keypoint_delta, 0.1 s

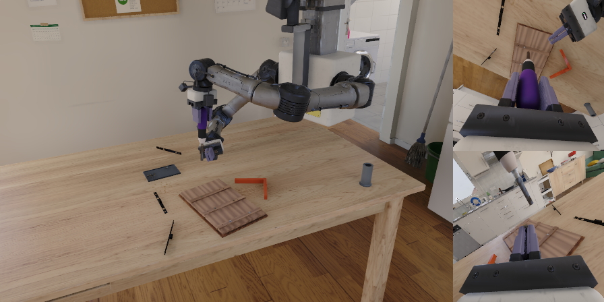R -98 627 1273, -6 -5 -100, -97 24 5, 2. L -108 437 1198, -9 99 -5, 78 10 61, 34. Base. Camera 763, -2 43 90, 100 4 0

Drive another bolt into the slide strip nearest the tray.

R497497501496509499504502499 L487468510489496490540506530 B500500500
